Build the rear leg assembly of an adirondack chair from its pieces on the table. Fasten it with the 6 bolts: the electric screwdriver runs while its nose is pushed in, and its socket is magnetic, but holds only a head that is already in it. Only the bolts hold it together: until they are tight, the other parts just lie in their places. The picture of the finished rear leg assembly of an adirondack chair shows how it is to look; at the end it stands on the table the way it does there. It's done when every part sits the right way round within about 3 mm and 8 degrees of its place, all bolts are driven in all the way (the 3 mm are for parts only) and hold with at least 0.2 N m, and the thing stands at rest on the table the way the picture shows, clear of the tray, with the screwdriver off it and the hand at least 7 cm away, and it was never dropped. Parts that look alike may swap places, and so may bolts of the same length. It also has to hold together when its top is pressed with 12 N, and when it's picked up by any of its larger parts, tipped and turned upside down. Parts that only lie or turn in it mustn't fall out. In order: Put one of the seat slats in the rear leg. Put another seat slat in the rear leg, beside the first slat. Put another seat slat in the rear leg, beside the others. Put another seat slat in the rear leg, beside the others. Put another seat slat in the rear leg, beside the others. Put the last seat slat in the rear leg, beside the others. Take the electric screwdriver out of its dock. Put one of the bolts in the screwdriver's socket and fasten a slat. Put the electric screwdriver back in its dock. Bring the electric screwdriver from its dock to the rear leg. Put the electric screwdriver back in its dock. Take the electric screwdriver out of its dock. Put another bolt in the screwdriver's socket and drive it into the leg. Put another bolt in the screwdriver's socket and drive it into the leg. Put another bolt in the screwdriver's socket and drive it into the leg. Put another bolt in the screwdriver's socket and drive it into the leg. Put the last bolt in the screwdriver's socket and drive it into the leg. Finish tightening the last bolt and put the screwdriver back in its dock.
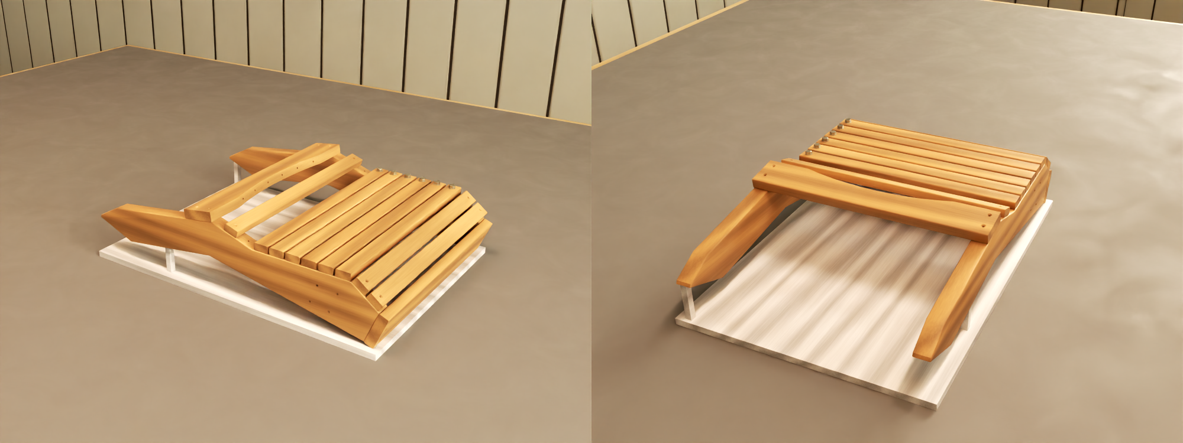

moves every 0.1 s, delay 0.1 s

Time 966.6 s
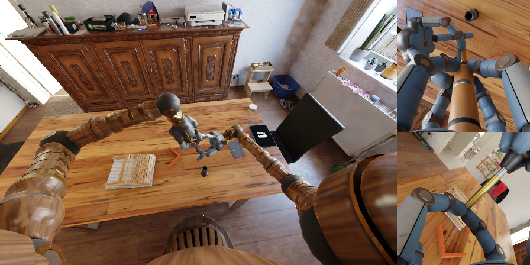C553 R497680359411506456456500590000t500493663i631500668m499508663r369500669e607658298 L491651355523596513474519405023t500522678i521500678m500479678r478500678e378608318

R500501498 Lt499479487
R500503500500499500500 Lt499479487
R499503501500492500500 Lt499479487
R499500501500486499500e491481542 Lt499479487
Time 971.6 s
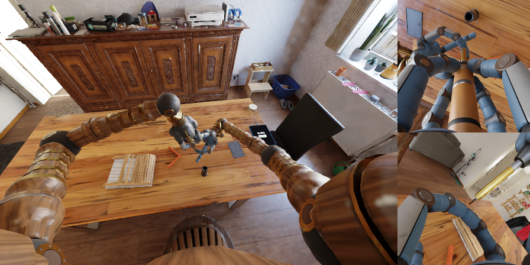C552 R497685359438501422422500562000t500493662i631500668m500507662r369500669e588645328 L491652355523596512474519405023t500522678i521500678m500479678r478500678e378608319

Lt499479488
Lt499479487
Lt499479487
Lt499479487
Lt499479487
Lt499479487
Lt499479488
Lt499479488
Lt499479487
Lt499479487
Lt499479487
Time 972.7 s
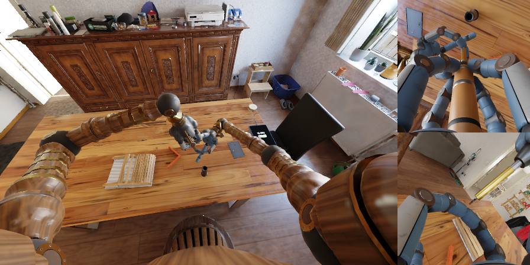C552 R497685359438501422422500562000t500493662i631500668m500507662r369500669e588645328 L491652355523596512474519405023t500522678i521500678m500479678r478500678e378608319

Lt499479487r529501481
Lt499479487
Lt499479488
Lt499479487
Lt499479487
Rt500498500i504500498m500501499r496500497 Lt499479487
Rt500493500i509500494m500507500r490500493 Lt499479487
Rt500489501i512500491m500511501r487500490 Lt499479487
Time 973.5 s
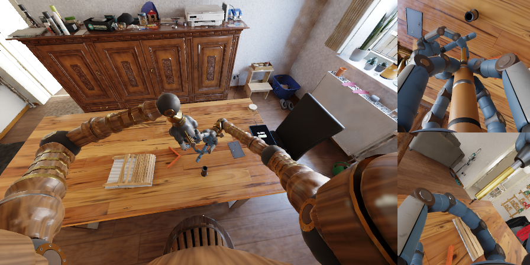C552 R497685359438501422422500562000t500493662i632500668m500507662r368500668e588645328 L491652355523596512474519405023t500522678i521500678m500479678r478500678e378608319

Ri510500492r489500492 Lt499479487
Lt499479488
Ri503500497 Lt499479488
Lt499479487
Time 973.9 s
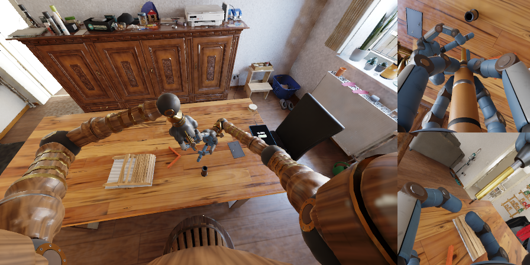C552 R497685359438501422422500562015t500482663i645500659m500517663r354500658e588645328 L491652355523596512474519405023t500522678i521500678m500479678r478500678e378608319

Rr499500499 Lt499479487
Lt499479487
Lt499479487
Lt499479487
Rr498500498 Lt499479487
Lt499479487
Lt499479487
Lt499479487
Lt499479487
Lt499479487
